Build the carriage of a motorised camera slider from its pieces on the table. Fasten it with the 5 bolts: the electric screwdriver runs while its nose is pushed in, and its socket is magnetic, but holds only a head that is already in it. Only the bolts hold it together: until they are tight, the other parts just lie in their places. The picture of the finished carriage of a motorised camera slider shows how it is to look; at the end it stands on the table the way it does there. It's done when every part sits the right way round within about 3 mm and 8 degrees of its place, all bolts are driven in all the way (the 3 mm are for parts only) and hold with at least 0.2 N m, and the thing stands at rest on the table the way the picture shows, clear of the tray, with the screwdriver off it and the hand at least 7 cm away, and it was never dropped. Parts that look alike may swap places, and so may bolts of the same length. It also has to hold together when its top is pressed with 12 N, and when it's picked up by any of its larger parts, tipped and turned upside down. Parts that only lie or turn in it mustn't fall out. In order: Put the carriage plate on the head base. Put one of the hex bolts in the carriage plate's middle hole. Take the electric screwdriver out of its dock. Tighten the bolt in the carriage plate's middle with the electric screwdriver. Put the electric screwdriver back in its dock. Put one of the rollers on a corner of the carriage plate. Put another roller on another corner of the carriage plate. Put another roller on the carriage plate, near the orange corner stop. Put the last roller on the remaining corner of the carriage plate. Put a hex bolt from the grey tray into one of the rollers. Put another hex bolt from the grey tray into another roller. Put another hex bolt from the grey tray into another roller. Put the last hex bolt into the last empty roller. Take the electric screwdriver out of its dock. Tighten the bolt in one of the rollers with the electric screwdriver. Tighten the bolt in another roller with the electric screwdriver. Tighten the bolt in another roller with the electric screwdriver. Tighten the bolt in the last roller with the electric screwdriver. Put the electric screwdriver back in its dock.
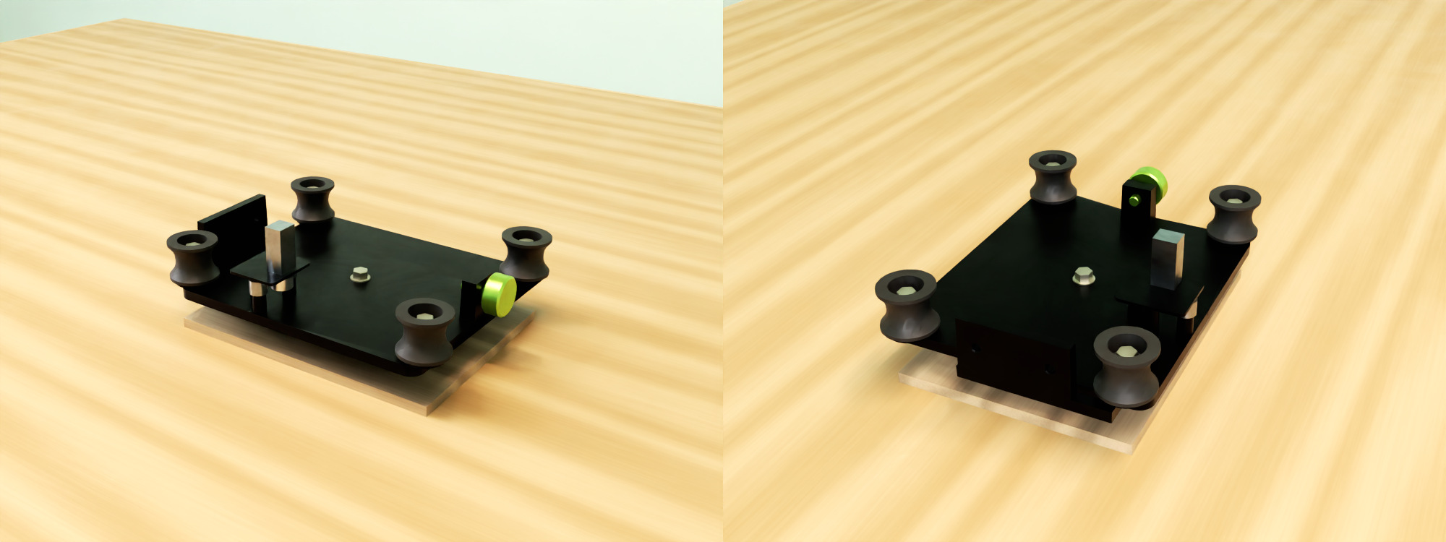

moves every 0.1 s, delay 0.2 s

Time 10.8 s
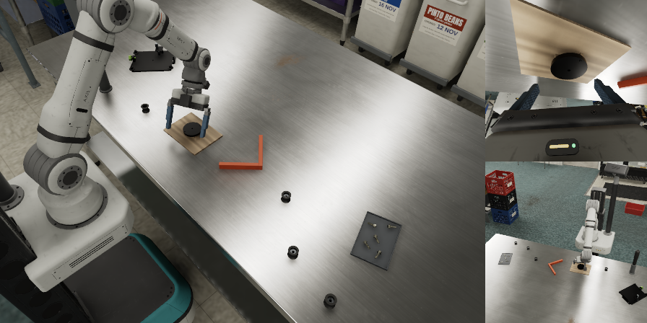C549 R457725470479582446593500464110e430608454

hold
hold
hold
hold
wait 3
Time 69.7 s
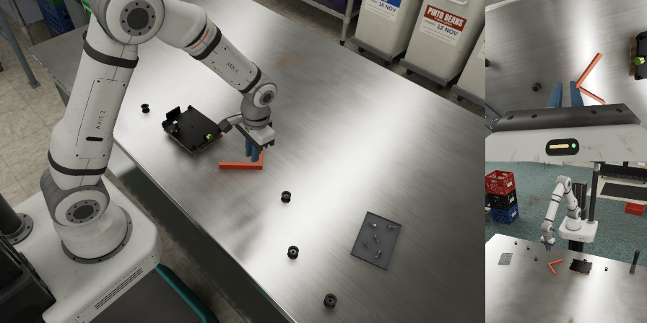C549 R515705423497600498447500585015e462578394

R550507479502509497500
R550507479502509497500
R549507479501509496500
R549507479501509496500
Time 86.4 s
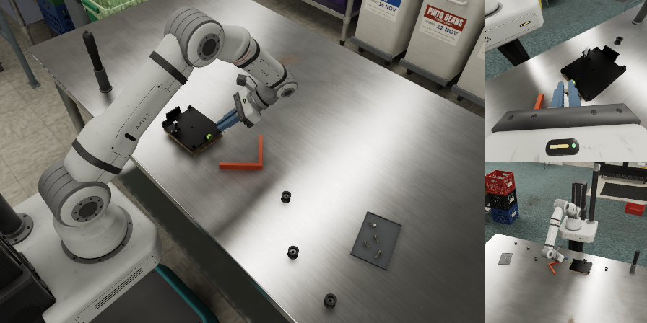C549 R483707462421559487482498598008e479609425

R460504525495496512500
R473516518495496511500
R486521510497497508500
R494519504499499505500
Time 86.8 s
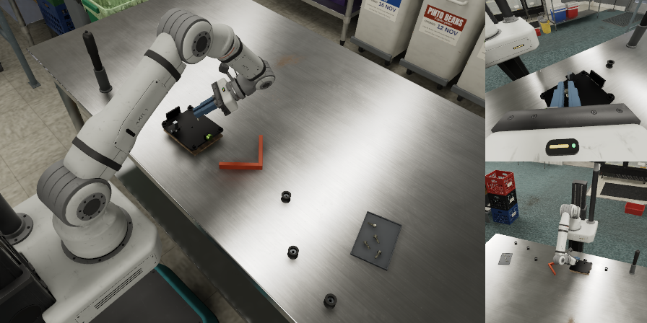C549 R465707475413544478476501597008e473617437

R498512501
R500506500500500500500
hold
hold
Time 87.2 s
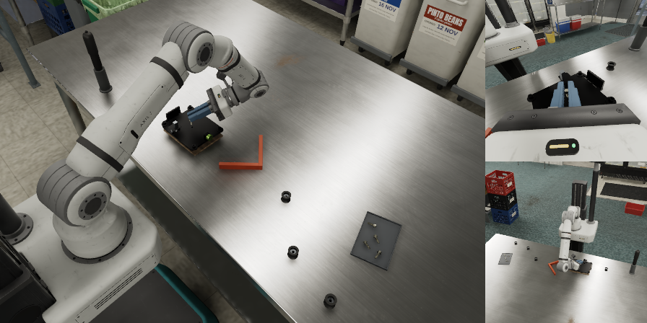C549 R461714478410535474473502596008e474627442

hold
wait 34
R499501500
R499503500500500499500
R499505501
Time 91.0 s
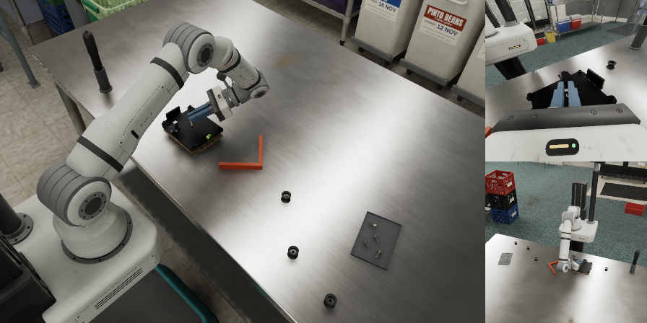C549 R461715478410536474473502596008e474627442

R500505500
R500504500
R500503500
R499502500
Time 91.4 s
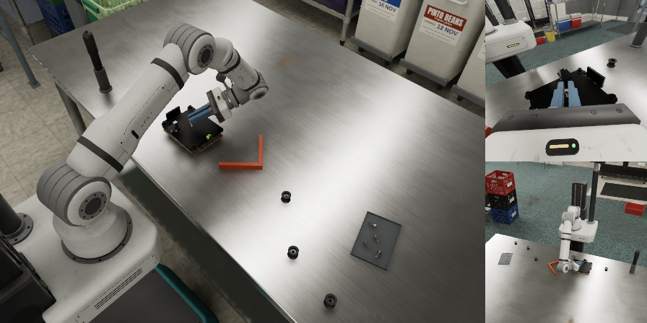C549 R461717478411536474473502596008e474628443

R498501500
hold
R500501499
hold
R501501499
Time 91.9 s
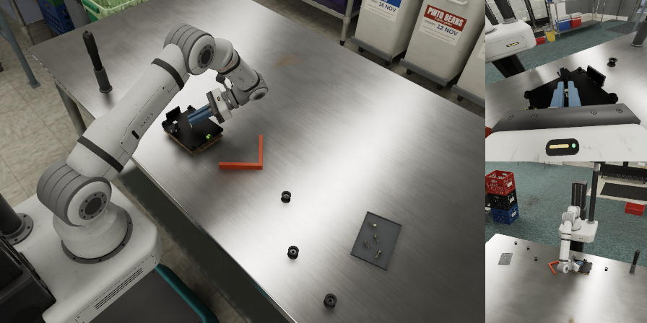C549 R461717478411537474473502596008e474628443

R501500501
hold
R500500502
R499499501500500499500
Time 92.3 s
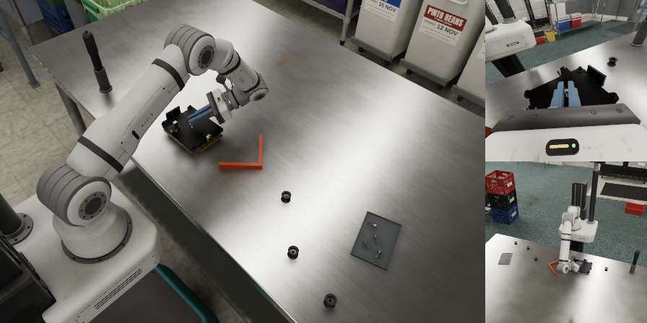C549 R461718478410536474473502596008e474629443

hold
R499499500
R499500500
R500501500
